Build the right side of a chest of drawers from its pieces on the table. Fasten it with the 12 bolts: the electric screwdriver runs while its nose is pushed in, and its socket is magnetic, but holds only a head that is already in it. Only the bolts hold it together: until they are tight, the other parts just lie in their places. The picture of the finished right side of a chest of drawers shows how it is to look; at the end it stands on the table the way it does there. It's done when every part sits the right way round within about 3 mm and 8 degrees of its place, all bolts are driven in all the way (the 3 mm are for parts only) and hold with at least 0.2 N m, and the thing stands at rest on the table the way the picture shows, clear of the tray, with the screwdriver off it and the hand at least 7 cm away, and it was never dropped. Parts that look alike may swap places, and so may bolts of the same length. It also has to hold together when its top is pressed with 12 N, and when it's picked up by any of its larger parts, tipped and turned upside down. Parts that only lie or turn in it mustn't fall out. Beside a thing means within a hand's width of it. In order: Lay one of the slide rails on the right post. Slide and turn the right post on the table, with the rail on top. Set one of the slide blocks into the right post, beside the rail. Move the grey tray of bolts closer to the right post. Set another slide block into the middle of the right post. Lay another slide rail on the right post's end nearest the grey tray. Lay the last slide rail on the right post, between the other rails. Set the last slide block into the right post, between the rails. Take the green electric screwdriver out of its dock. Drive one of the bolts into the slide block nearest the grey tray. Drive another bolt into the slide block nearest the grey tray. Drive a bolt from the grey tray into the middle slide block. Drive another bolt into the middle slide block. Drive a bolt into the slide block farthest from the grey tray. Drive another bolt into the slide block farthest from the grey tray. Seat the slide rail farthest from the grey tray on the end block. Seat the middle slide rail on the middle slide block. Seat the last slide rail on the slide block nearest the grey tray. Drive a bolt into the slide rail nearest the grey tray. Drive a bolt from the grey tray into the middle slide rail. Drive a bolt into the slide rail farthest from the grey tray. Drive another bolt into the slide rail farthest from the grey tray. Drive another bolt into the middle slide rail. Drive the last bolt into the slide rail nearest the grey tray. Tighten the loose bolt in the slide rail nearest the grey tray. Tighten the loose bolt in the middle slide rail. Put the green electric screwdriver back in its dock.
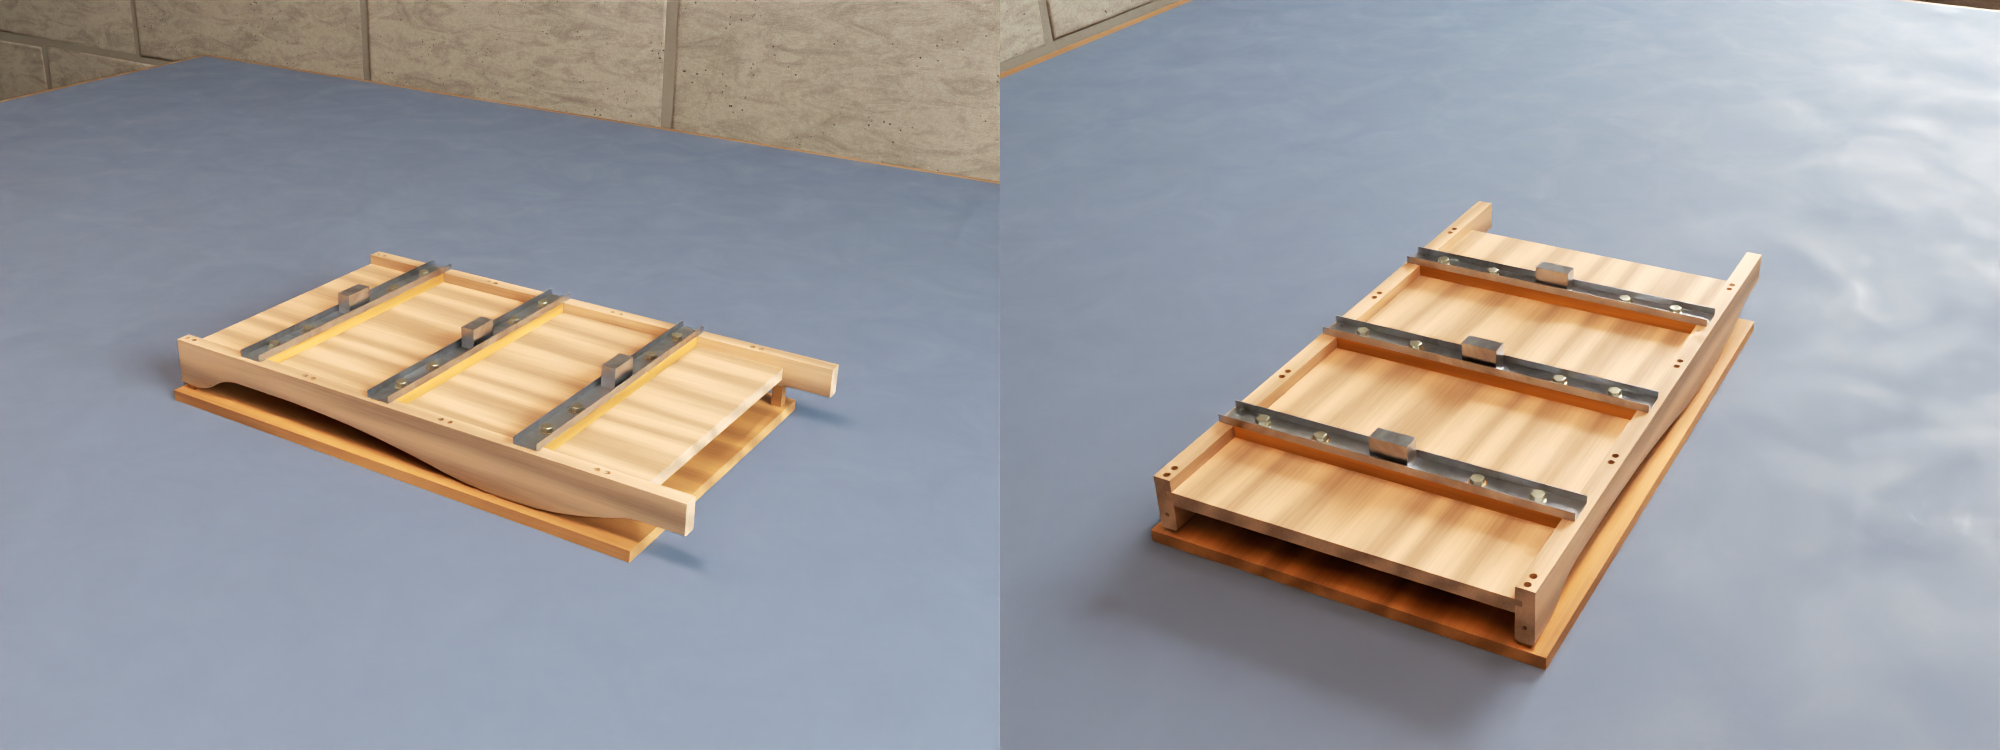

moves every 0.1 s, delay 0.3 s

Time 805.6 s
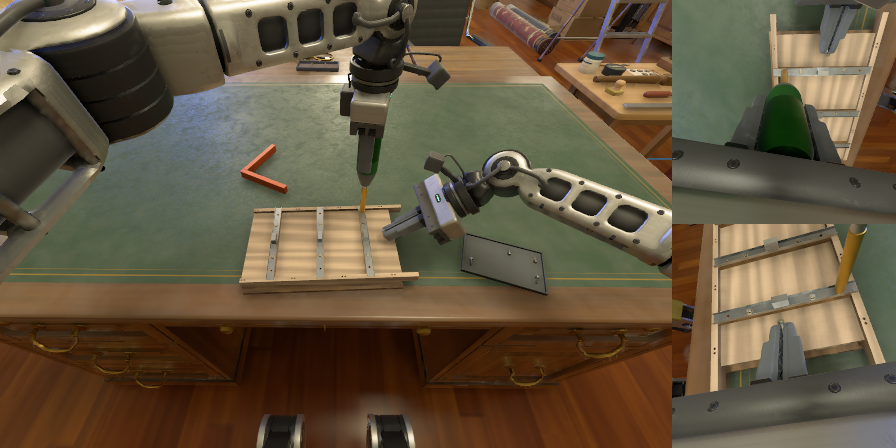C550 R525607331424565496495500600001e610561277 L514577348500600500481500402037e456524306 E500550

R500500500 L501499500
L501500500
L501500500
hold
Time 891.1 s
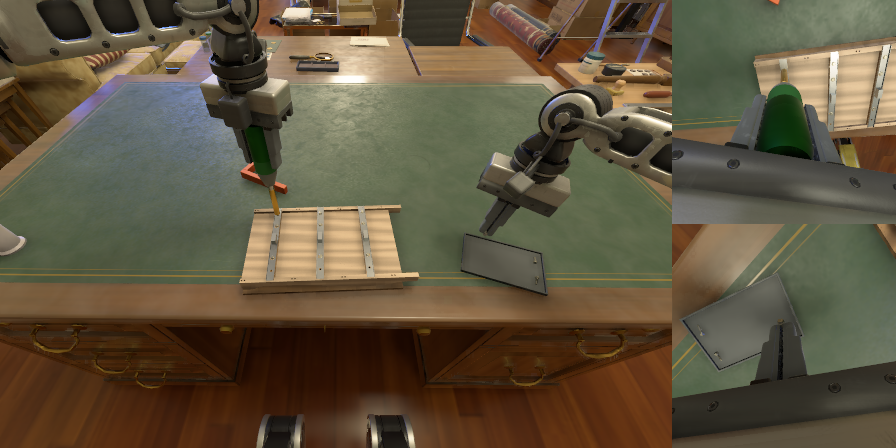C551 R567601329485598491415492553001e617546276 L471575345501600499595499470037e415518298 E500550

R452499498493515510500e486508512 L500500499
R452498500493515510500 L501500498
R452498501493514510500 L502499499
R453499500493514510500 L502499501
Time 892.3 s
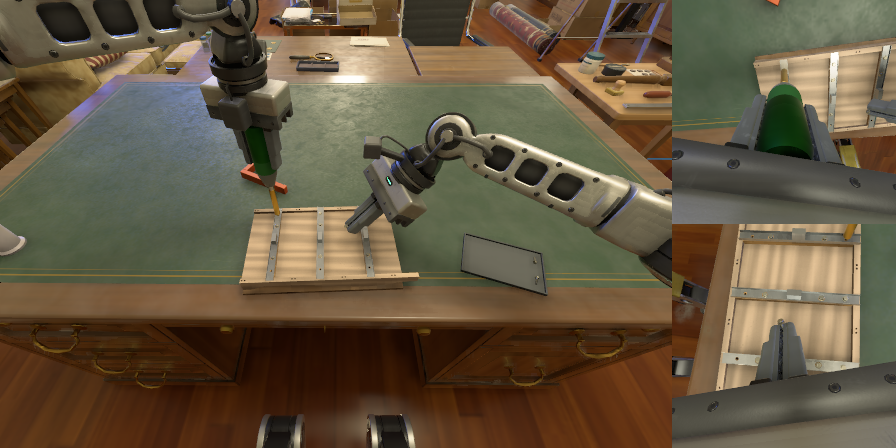C551 R505599329436576488472492596001e596561290 L471575345501600500595499470037e415519298 E500550

R477509501497506505500 L500503499
R484514500499503502500 L501504499
R490515499500502501500 L501505500
R493512500500501500500 L501505500
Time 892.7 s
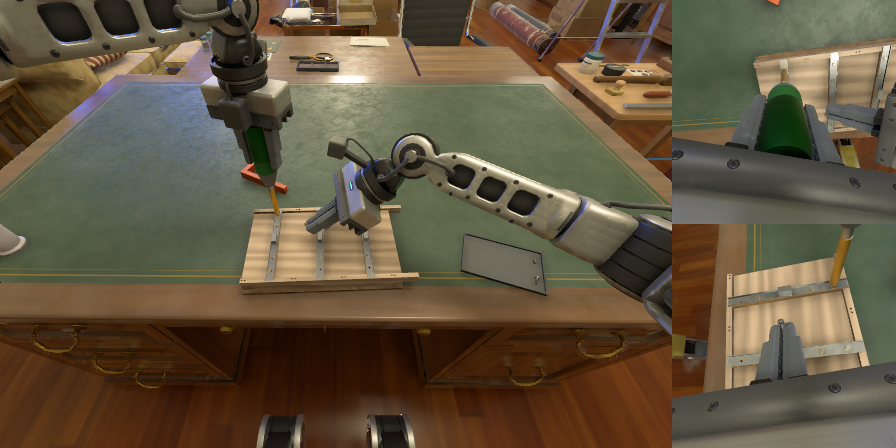C551 R488599329425566494491499600001e588566291 L471575345501600500595499470037e415519298 E500550

R496509500
R497505499
R499503500
hold
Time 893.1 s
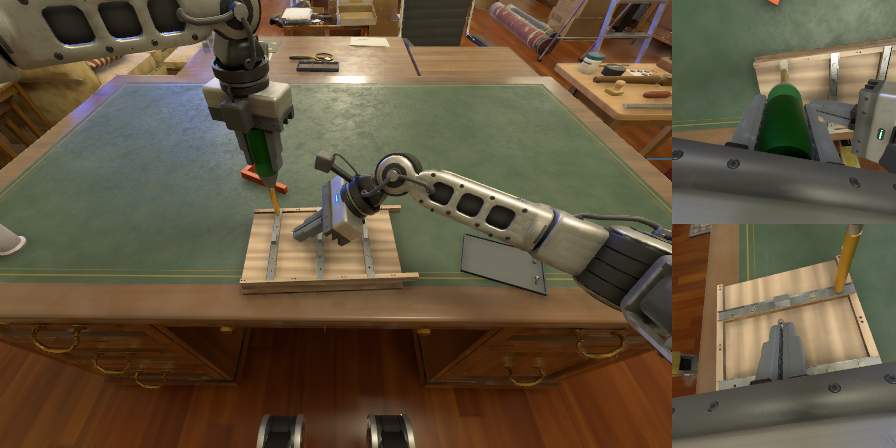C550 R482605329424565496494500600001e584570291 L471576345501600500595499470037e415519299 E500550

hold
hold
L500504500
hold
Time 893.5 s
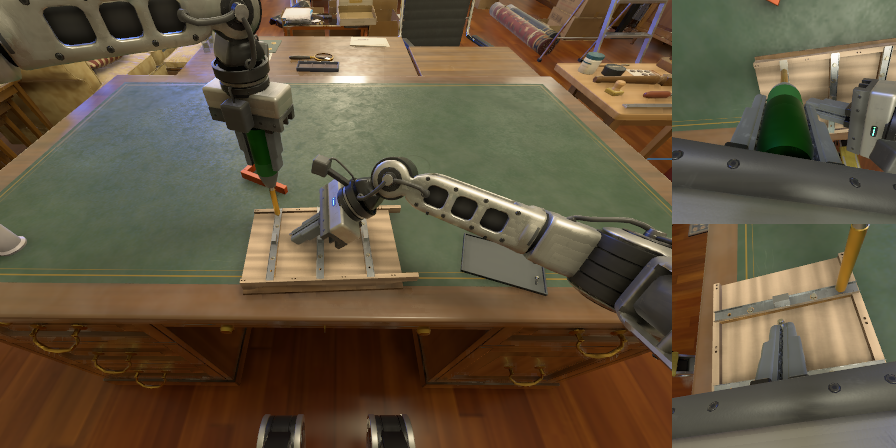C550 R482607329424565496494500600001e583570291 L471576345500600500595500470037e415519299 E500550

hold
L500504500
hold
hold
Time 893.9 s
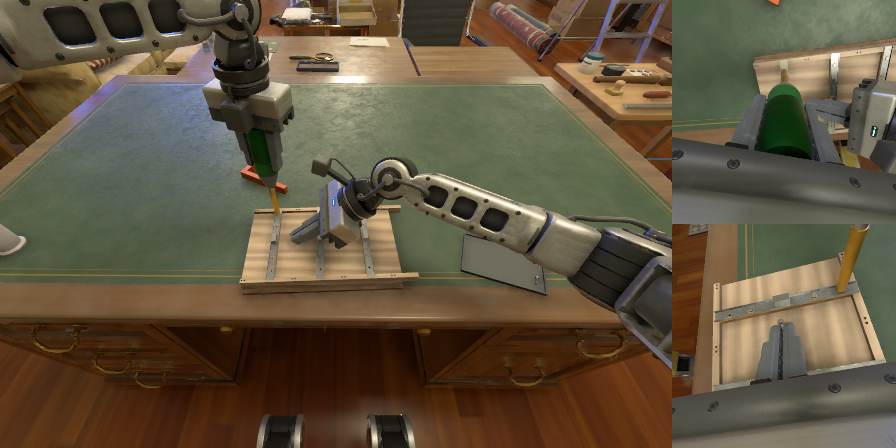C550 R482607329424565496494500600001e583570291 L471576345501600500595499470037e415519299 E500550

L500504499
hold
R500500500
L500504500
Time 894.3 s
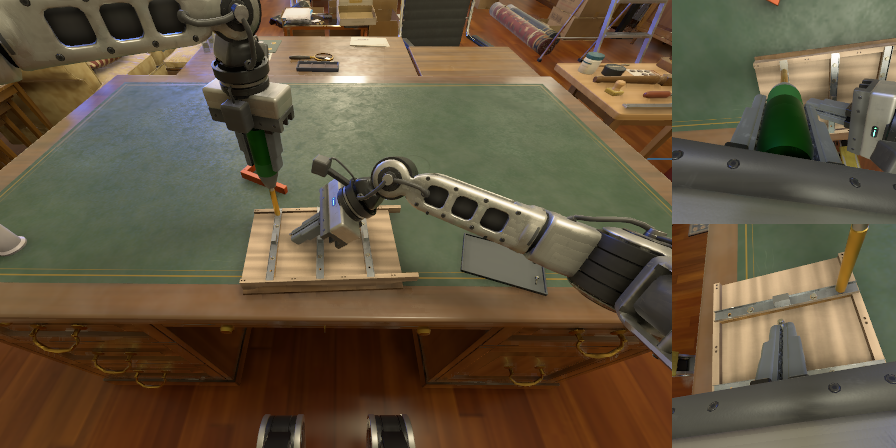C550 R482607329424565496494500600001e583570291 L471577345501600500595499470037e415519299 E500550

hold
hold
hold
L500504500
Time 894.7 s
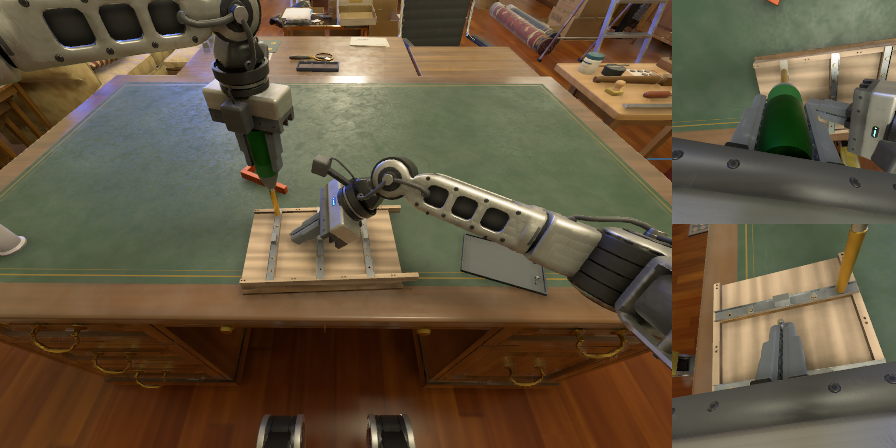C550 R482607329424565496494500600001e584570291 L471577345501600500595499470037e415519299 E500550

hold
L500504499
hold
L500504499
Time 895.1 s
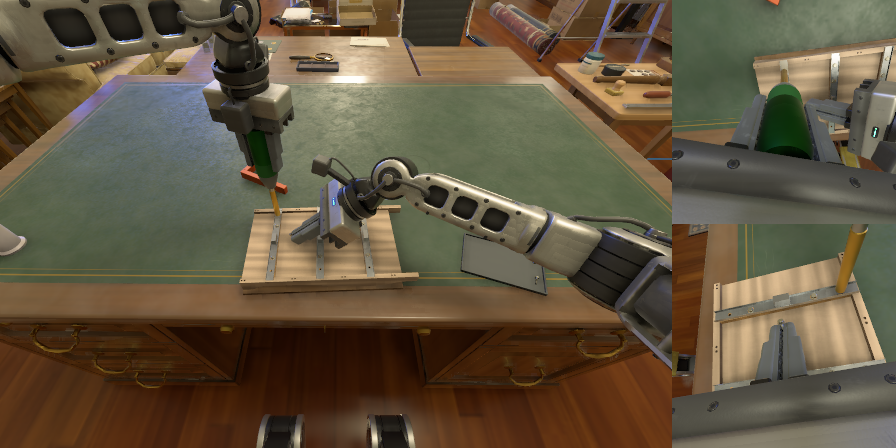C550 R482607329424565496494500600001e584570291 L471577345501600500595499470037e415519299 E500550

hold
hold
hold
L500504500
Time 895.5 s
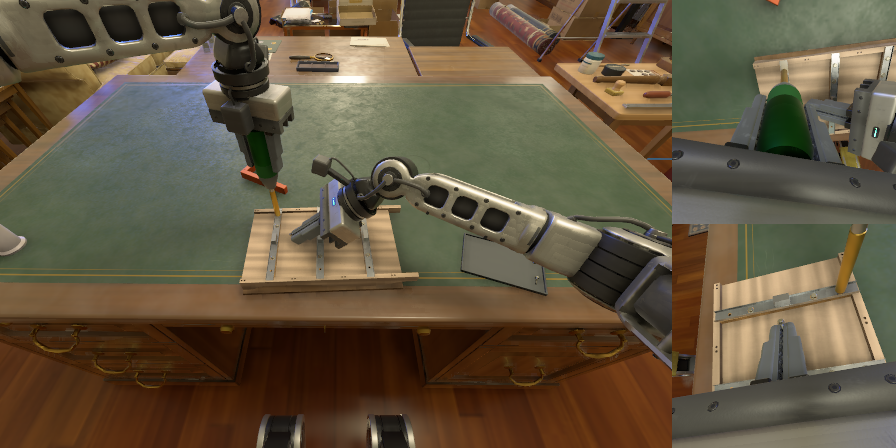C550 R482607329424565496494500600001e584570291 L471577345501600500595499470037e415519299 E500550

hold
hold
L501504499
hold
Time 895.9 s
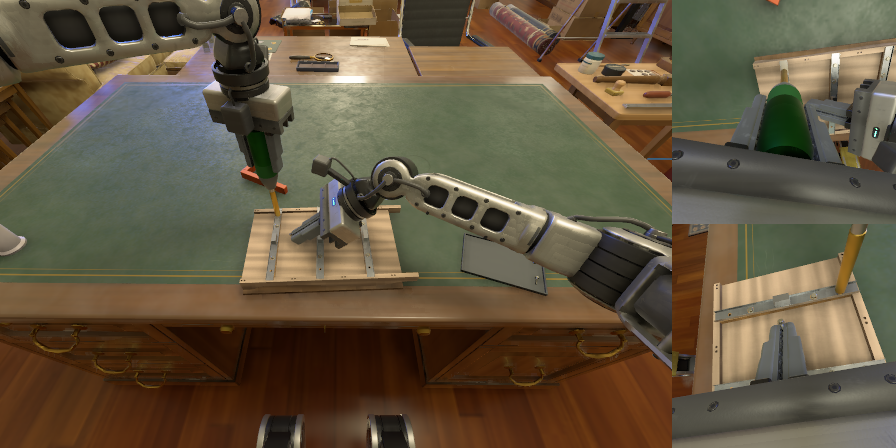C550 R482607329424565496494500600001e584570291 L471577345501600500595499470037e415519299 E500550

hold
L500504500
hold
hold
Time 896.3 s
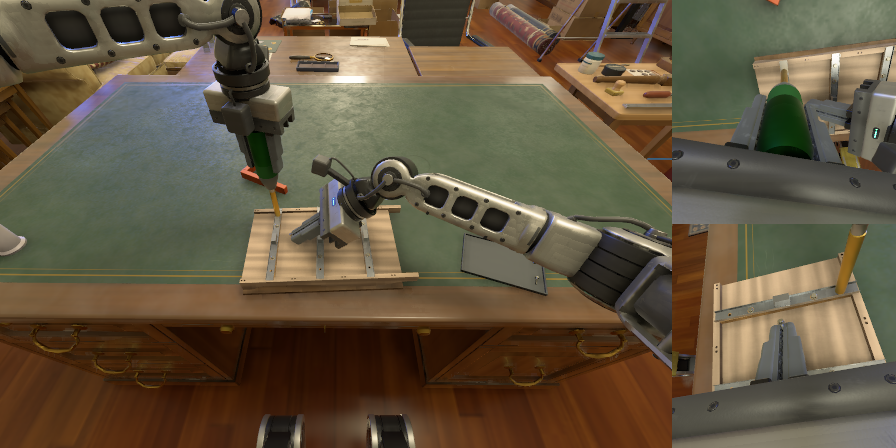C550 R482607329424565496494500600001e584570291 L471577345500600500595500470037e415520299 E500550

hold
hold
hold
hold
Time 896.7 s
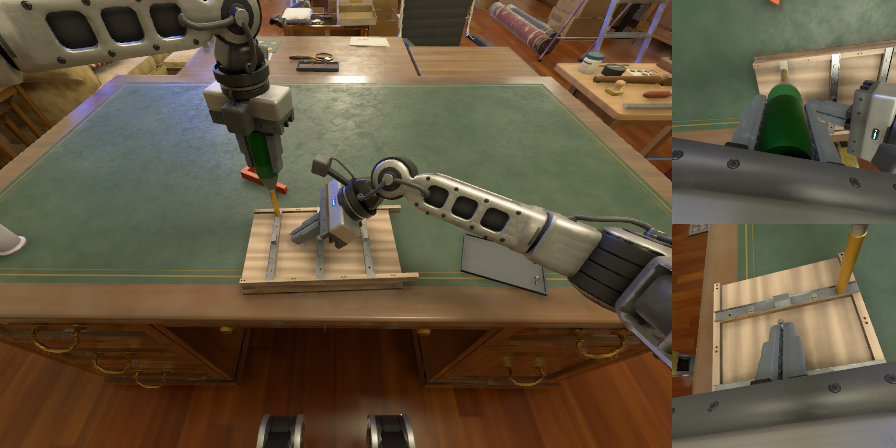C550 R482607329424565496494500600001e584570291 L471577345501600500596499471037e415520299 E500550

hold
hold
hold
hold
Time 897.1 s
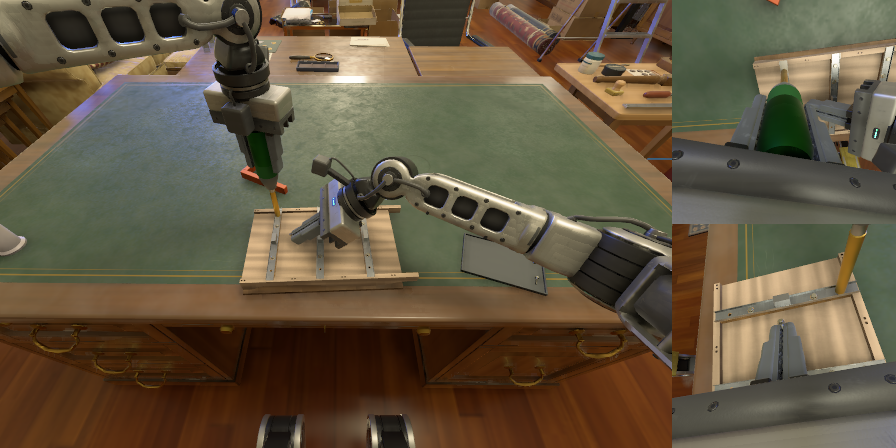C550 R482607329424565496494500600001e584570291 L471577345501600500595499470037e415520299 E500550

hold
hold
hold
hold
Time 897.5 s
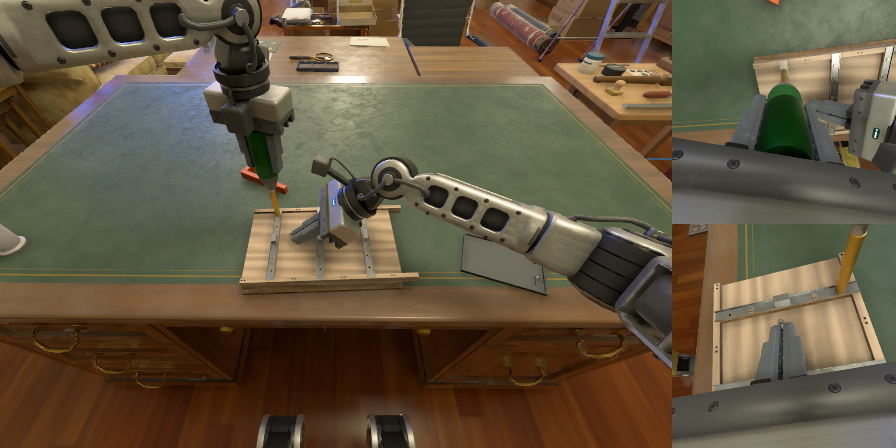C550 R482607329424565496494500600001e584570291 L471577345501600500595499470037e415520299 E500550

hold
hold
hold
hold
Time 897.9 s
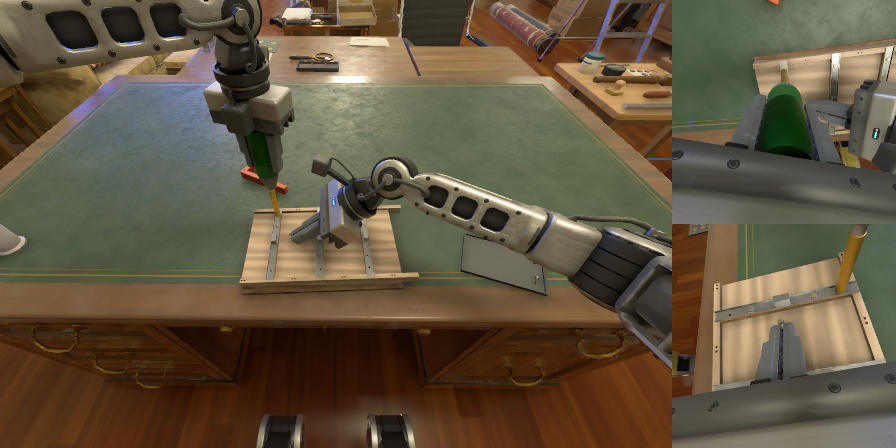C550 R482607329424565496494500600001e584570291 L471577345501600500595499470037e415520299 E500550

hold
hold
hold
hold
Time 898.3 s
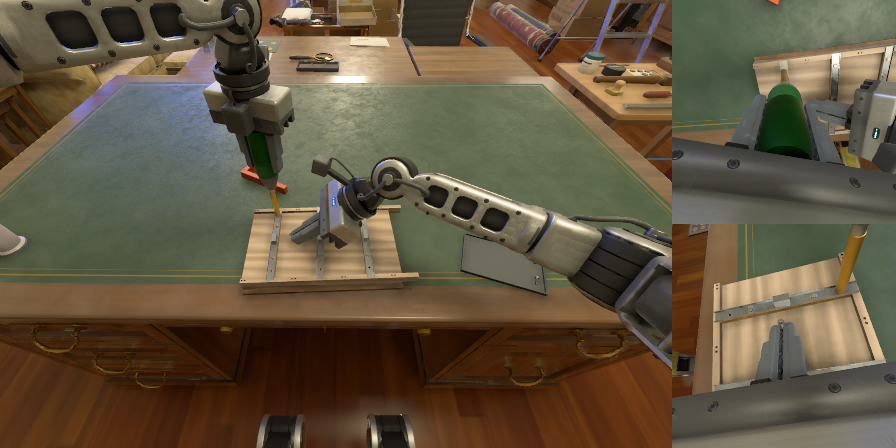C550 R482607329424565496494500600001e584570291 L471577345501600500595499470037e415520299 E500550

hold
hold
hold
hold
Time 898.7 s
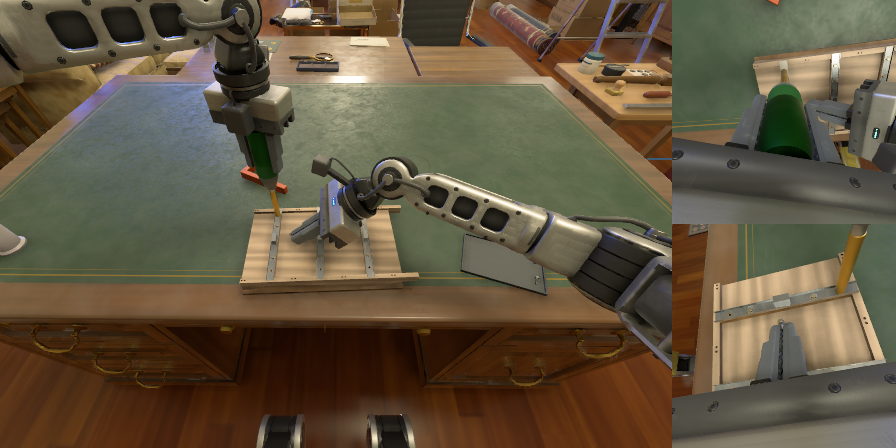C550 R482607329424565496494500600001e584570291 L471577345501600500595499470037e415520299 E500550

hold
R499503500 L500502500
R499506500 L500500500
R499506500 L500499500
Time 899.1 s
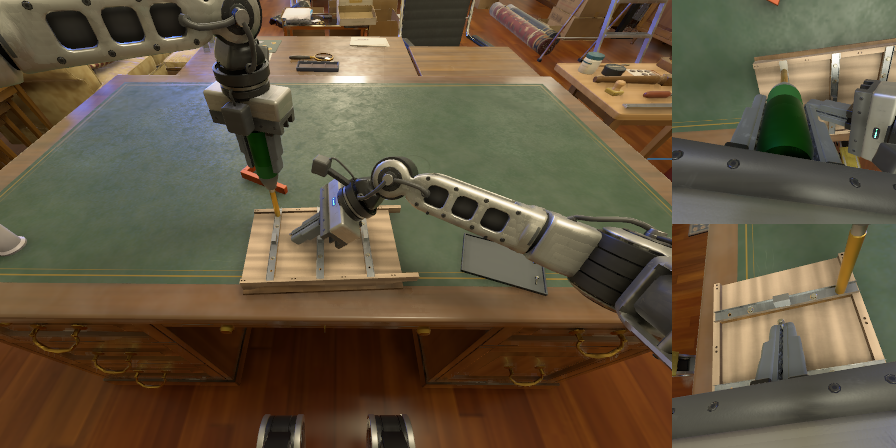C550 R482607329424565496494500600001e584570291 L471577345501600500595499470037e415520299 E500550

R499504501 L501498500
L501498500
R500502500 L500496500
L500493500
